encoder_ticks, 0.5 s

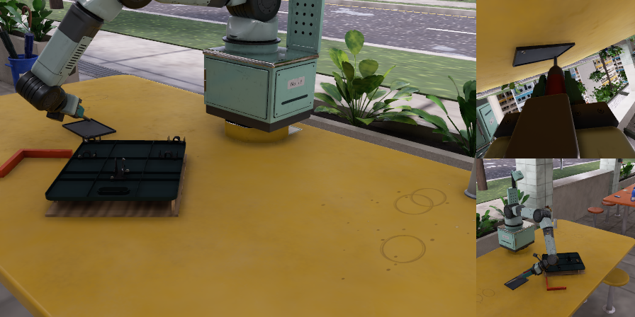R joints 7 77 -18 71 -32 73 -26, 403 -331 78, -65 -58 -49, 57 -80 18, 35. Camera 1030 854 479, -69 -61 -39, -67 74 2
2129,2925,1841,2854,1680,2882,1754,35

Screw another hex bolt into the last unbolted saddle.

2130,2922,1839,2863,1678,2876,1755,25
